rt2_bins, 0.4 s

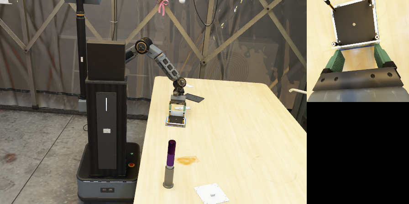R -227 -453 797, -56 9 -82, 16 99 -1, 79. Base. Camera -1889 -189 1613, 91 -6 -41, -4 -100 5

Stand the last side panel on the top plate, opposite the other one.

0 133 127 153 129 127 128 41 128 128 128
